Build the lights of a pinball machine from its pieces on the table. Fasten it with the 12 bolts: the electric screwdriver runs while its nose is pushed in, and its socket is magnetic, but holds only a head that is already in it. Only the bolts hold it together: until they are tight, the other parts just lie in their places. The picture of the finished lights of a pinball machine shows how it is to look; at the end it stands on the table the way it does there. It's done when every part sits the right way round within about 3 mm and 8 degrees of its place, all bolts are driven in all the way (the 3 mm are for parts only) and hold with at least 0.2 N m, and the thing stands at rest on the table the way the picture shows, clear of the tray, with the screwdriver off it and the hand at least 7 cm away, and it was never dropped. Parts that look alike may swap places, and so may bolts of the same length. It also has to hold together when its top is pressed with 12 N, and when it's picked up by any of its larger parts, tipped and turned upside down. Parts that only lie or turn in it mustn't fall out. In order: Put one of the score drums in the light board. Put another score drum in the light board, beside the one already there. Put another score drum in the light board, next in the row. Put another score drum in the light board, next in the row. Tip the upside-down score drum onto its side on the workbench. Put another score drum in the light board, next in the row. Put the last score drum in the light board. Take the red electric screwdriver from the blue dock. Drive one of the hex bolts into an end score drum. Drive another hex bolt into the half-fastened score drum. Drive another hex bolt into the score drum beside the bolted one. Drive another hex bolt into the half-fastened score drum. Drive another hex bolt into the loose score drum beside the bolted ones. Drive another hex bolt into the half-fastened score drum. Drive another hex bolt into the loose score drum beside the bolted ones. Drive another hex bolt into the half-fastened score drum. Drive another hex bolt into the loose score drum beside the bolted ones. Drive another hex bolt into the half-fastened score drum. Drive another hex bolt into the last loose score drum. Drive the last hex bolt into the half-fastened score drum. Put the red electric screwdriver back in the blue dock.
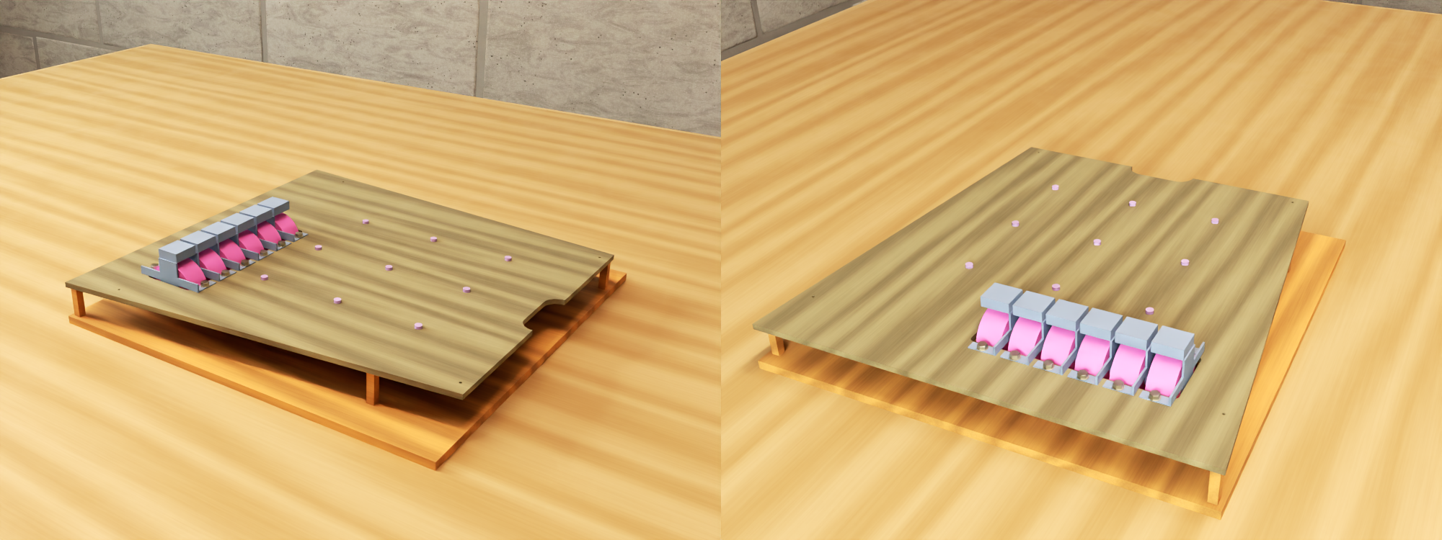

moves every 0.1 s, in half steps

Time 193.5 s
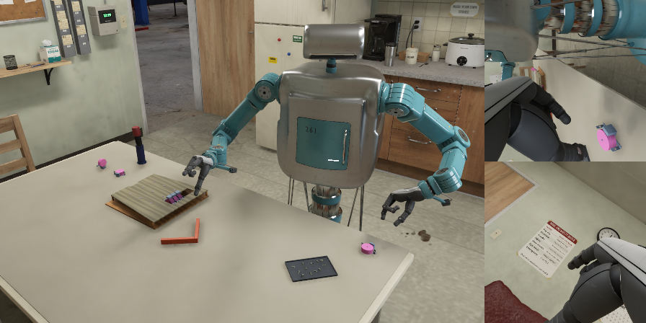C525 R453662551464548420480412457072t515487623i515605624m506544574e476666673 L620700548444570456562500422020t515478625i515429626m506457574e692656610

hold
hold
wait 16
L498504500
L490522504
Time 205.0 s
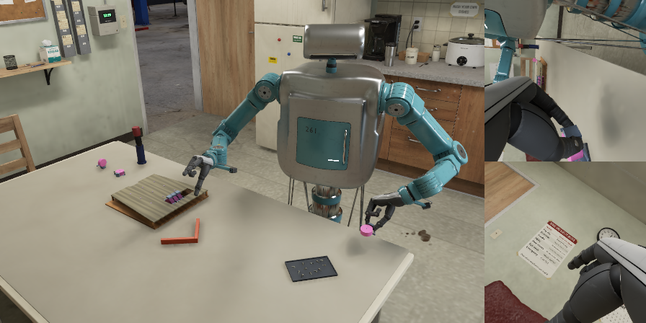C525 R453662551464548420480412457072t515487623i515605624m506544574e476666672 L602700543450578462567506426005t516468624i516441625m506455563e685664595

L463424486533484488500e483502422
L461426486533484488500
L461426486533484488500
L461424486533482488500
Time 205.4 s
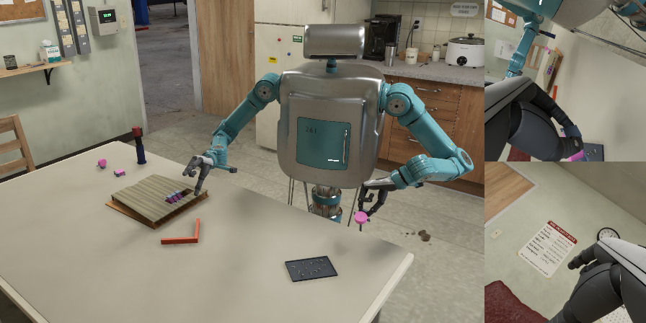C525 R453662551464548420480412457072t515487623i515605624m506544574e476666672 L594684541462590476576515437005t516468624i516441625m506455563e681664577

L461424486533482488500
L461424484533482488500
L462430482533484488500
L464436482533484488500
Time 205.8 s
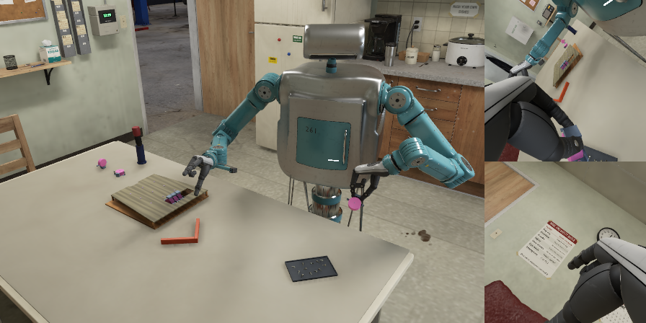C525 R453662551464548420480412457072t515487623i515605624m506544574e476666672 L587669539473596495585521452005t516468624i516441625m506455563e671661558

L464456482533482488500e442490443
L462480482533482488500
L461506484533482488500
L463526486531484489500
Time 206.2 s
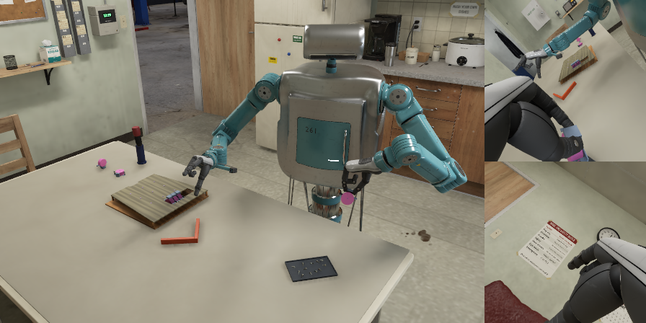C525 R453662551464548420480412457072t515487623i515605624m506544574e476666672 L579664536482597516592522468005t516468624i516441625m506455563e660659549

L463542486531484489500
L463552486532482486500
L463556486530482487500
L461558486530482487500t500488496
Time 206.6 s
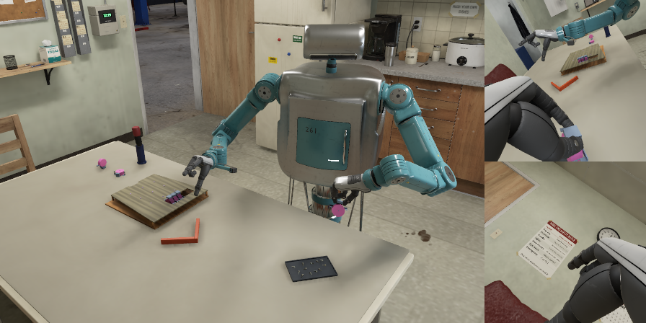C525 R453662551464548420480412457072t515487623i515605624m506544574e476666672 L571674534489592536597518485005t516468624i516441625m506455563e652662548

L461558486531484489500
L463560486531484489500
L463558486530482487500
L463556486530482487500t502488497
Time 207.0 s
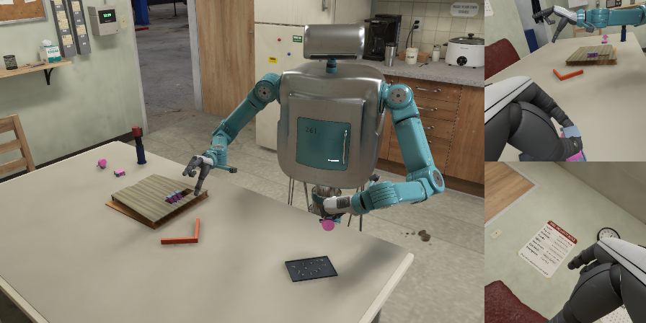C525 R453662551464548420480412457072t515487623i515605624m506544574e476666672 L563686532491582556599510500005t515468624i516441625m506455563e642665548

L465554486529484489500
L469550487527486489500
L478532492517490493500
L491514497
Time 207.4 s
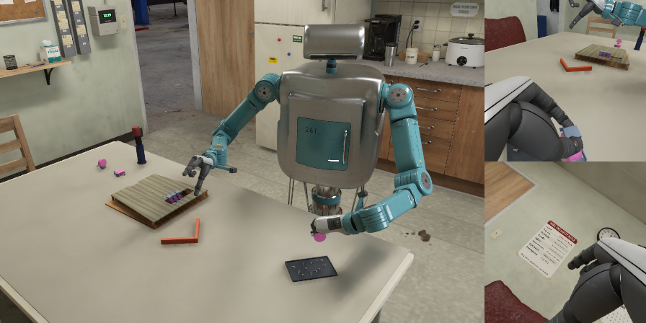C525 R453662551464548420480412457072t515487623i515605624m506544574e476666672 L557695530491571570599501511005t515468624i516441625m506455563e633666548

hold
L500500500
hold
L500498500500498498500
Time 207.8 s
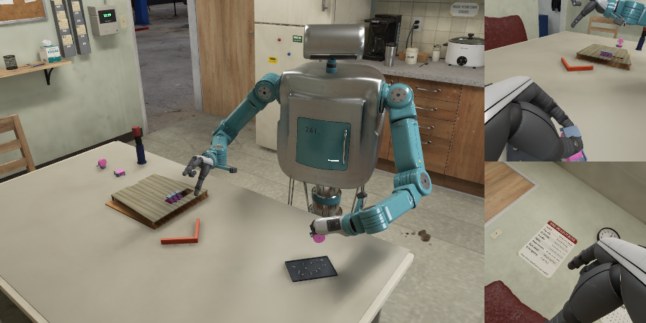C525 R453662551464548420480412457072t515487623i515605624m506544574e476666672 L556696530491571570599501512005t515468624i516441625m506455563e633666548

hold
L500500500500500500500 B500499498
B499492489
B498481473
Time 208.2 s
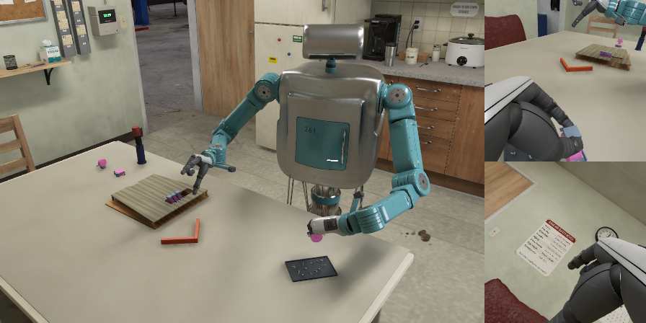C525 R450662555462548421479412457072t515487623i515605624m506544574e475666675 L552696531492571570599501510005t515468624i516441625m506455563e631666548

B497470457
B496462445
B495456437
B495454434
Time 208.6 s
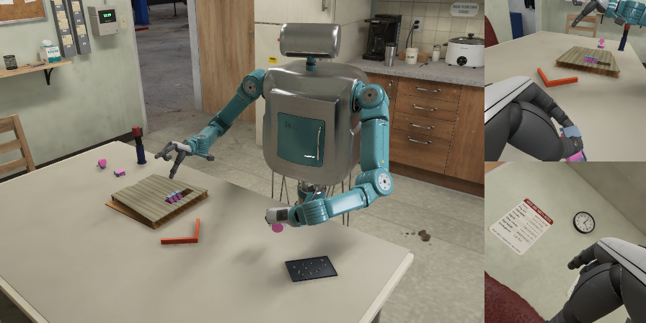C525 R422662589449548429471412461072t515487623i515605624m506544574e469666700 L519696548505571571600501492005t515468624i516441625m506455563e603666550

B495456435
B495461442
B496468453
L504500497 B497477467
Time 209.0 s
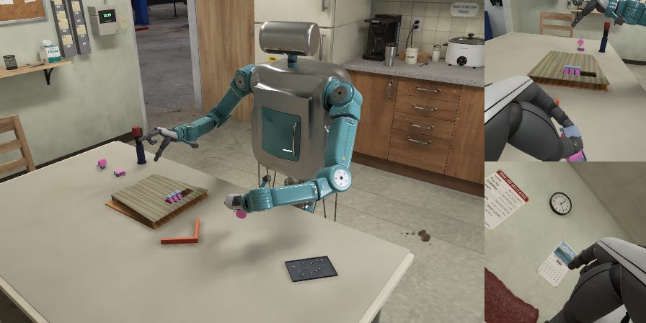C525 R402662626438548438465412467072t515487623i515605624m506544574e467666729 L491696570517571569597500476005t516468624i516441625m506455563e572666558

B499488482
B501495491
B504490484
B507479468
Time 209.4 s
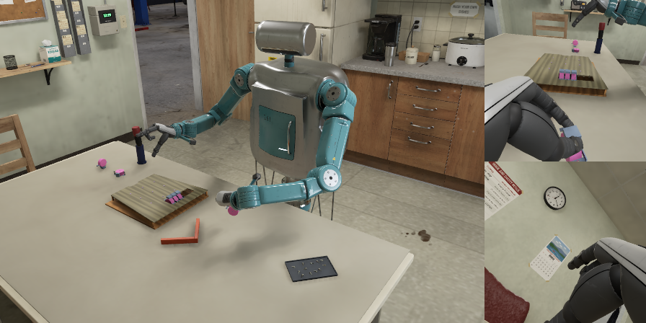C525 R397661636434548442464412468072t515487623i515605624m506544574e467666737 L483696575520571568596501471005t516468624i516441625m506455563e563666560

B509467452
B511460441
B512456434
B512455433
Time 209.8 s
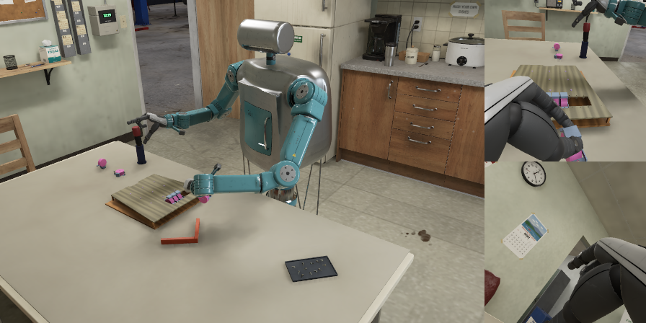C525 R379662677425548455459412476072t515487623i515605624m506544574e467666760 L452696600532571563589501454005t516468624i516441625m506455563e531666570

B511457437
B510463445
B508471457
B506481471
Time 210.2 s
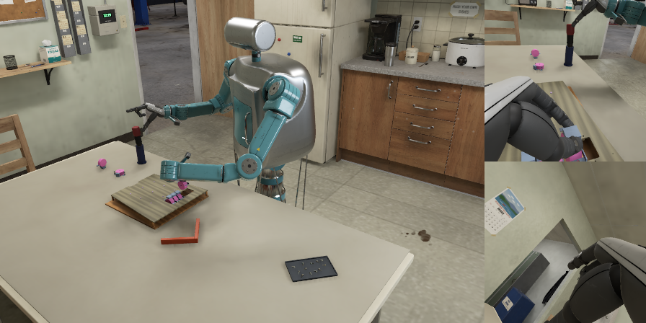C525 R370662713419548467455412483072t515487623i515605624m506544574e470666783 L430696626542571557580500440005t516468624i516441625m506455563e501666585

B502492487
hold
hold
hold
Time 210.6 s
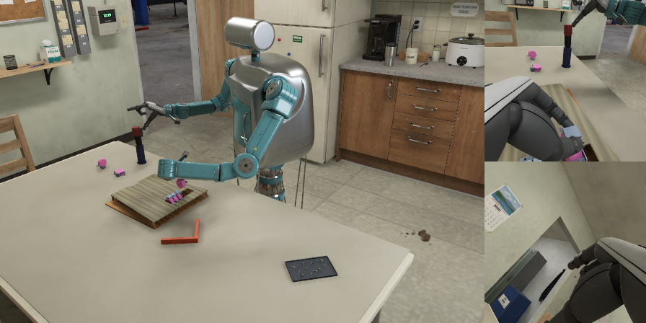C525 R370662715418548468455412483072t515487623i515605624m506544574e471666786 L429696627542571557580501440005t516468624i516441625m506455563e497666587

hold
hold
hold
hold
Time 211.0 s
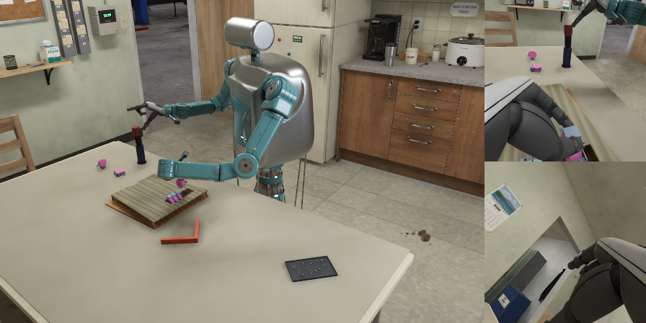C525 R370662715418548468455412483072t515487623i515605624m506544574e471666786 L429696628542571557580501440005t516468624i516441625m506455563e497666587

hold
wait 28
Lt502488496
hold
hold
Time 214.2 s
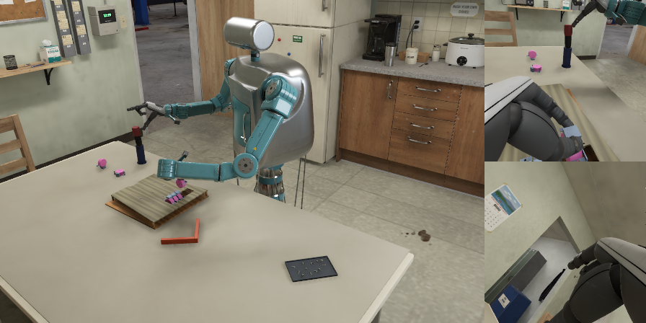C525 R370662715418548468455412483072t515487623i515605624m506544574e471666786 L429696628542571557580501440005t516468624i516441625m506455563e497666587

hold
hold
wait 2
L500504502t501490497i502510496
L499516506498500502500t500492498i501508497
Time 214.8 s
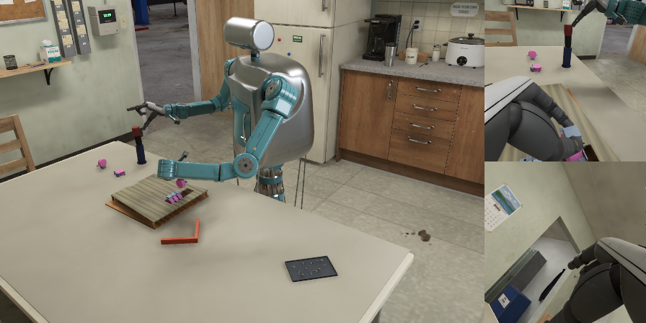C525 R370662715418548468455412483072t515487623i515605624m506544574e471666786 L429697628542571557580501440005t516468624i516441625m506455563e497666587

L500530510499498504500t500493498i501507498
L499538508499498504500t501494498i501506498
L499538504
L500524500t501495499i501506499m500500501
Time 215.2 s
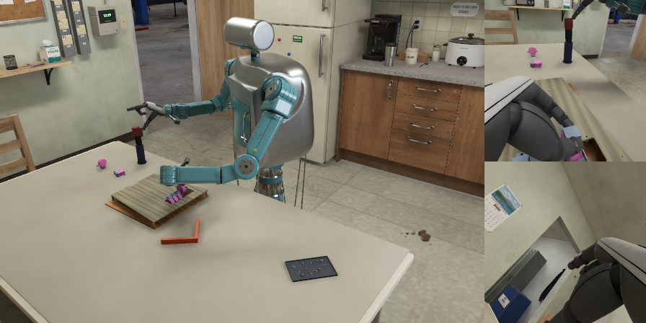C525 R370662715418548468455412483072t515487623i515605624m506544574e471666786 L429704629540572556580502440006t516469624i516441625m506455563e498668589

Li500505499
Lt500495499m500501502
hold
Li501505498
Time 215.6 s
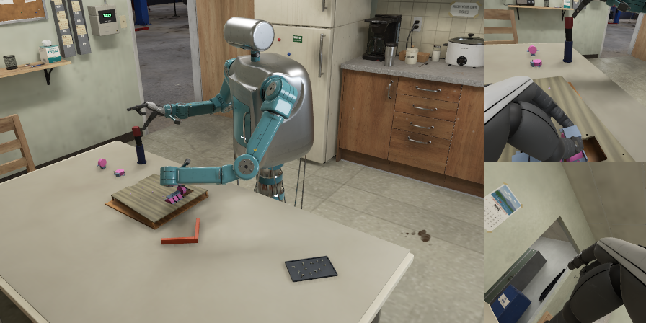C525 R370662715418548468455412483072t515487623i515605624m506544574e471666786 L429704629540572556580502440006t516469624i516440626m506456564e498668590

Lm500500501
Lm500500501
Lt500496499
Li500504499m500500501
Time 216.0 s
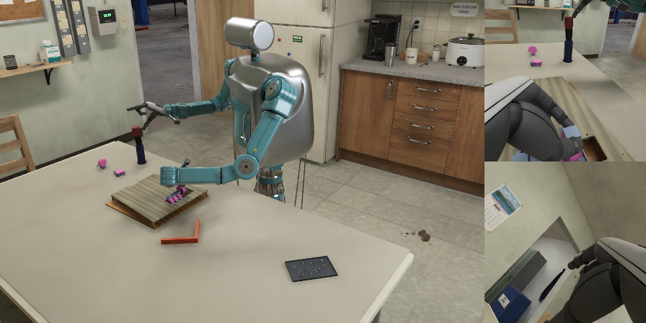C525 R370662715418548468455412483072t515487623i515605624m506544574e471666786 L429704629540572556580502440006t516469624i516440625m506456565e498668590

hold
hold
Li501505499
hold
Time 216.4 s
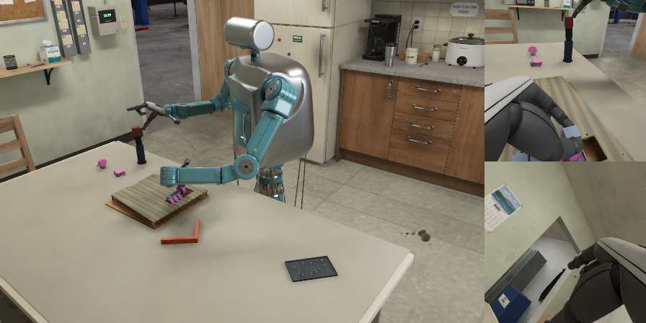C525 R370662715418548468455412483072t515487623i515605624m506544574e471666786 L429704629540572556580502440006t515469624i516440625m506456566e498668590

Lt501495499
hold
hold
hold
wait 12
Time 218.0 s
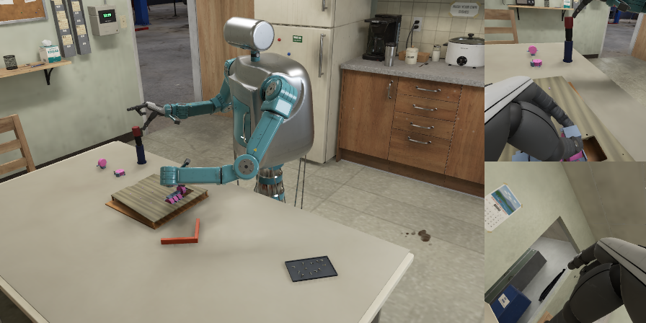C525 R370662715418548468455412483072t515487623i515605624m506544574e471666786 L429704629540572556580502440006t516469624i516440626m506456566e498668590

L500506500
L500510500
L500512500500500502500
L500512500
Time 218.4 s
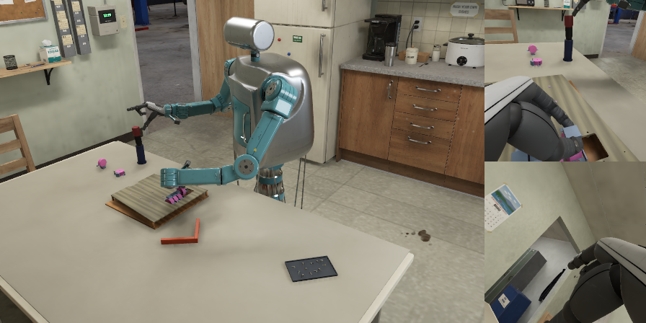C525 R370662715418548468455412483072t515487623i515605624m506544574e471666786 L429706629539573556580503440006t516469624i516440626m506456566e498668590

L500512500498500502500
L500512500
L500512500
L500510500
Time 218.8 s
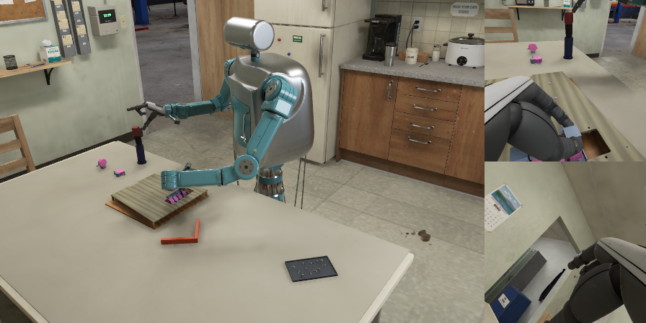C525 R370662715418548468455412483072t515487623i515605624m506544574e471666786 L429709629539573556580503440006t516469624i516440626m506456566e498669591

L500510498t500496499
L500512498
L500508498
L500504500
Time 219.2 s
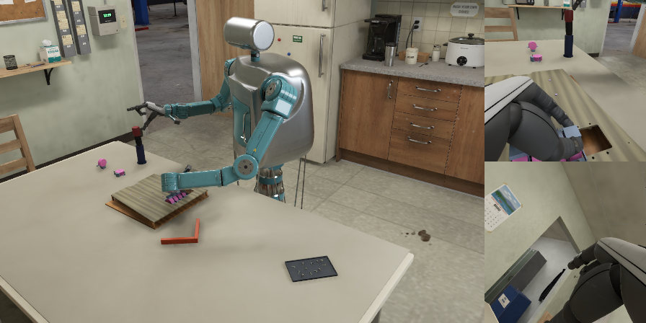C525 R370662715418548468455412483072t515487623i515605624m506544574e471666786 L429711629539573556580503440006t516469624i516440626m506456566e498669591

hold
hold
Lt501496499
hold
hold
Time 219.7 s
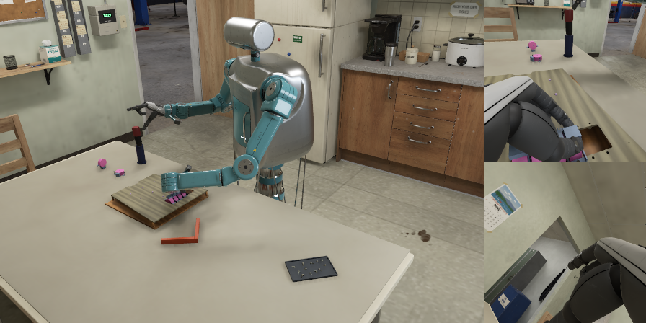C525 R370662715418548468455412483072t515487623i515605624m506544574e471666786 L429711629539573556580503440006t516469624i516440626m506456566e498669591

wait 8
Lt500496499
hold
hold
hold
